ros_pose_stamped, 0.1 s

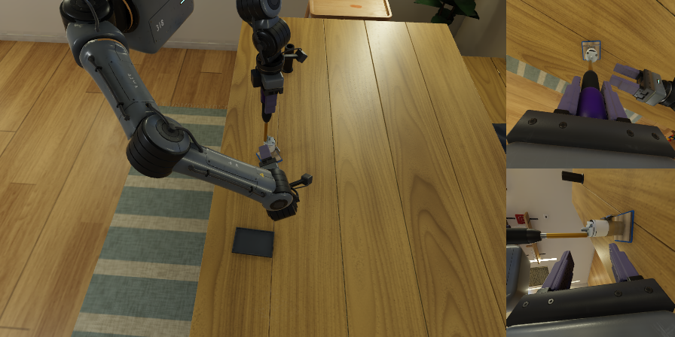R 437 -171 110, -46 83 -31, 38 -13 -92, 60. L 406 -93 252, 0 0 -100, 57 -82 0, 35. Base. Camera 617 -759 918, -21 54 -81, 93 36 0
right_pose: {position: {x: 0.4370, y: -0.1709, z: 0.1102}, orientation: {x: -0.749, y: -0.305, z: 0.068, w: 0.585}}
right_gripper: {position: 0.0597}
left_pose: {position: {x: 0.4062, y: -0.0931, z: 0.2519}, orientation: {x: -0.955, y: -0.297, z: 0.002, w: 0.001}}
left_gripper: {position: 0.0346}
base: {forward: 0.0000, left: 0.0000, turn_left: 0.000}

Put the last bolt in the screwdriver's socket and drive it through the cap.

right_pose: {position: {x: 0.4367, y: -0.1709, z: 0.1103}, orientation: {x: -0.749, y: -0.304, z: 0.068, w: 0.585}}
left_pose: {position: {x: 0.4054, y: -0.0928, z: 0.2480}, orientation: {x: -0.955, y: -0.297, z: 0.000, w: -0.001}}
left_gripper: {position: 0.0252}
base: {forward: -0.0001, left: 0.0001, turn_left: 0.000}
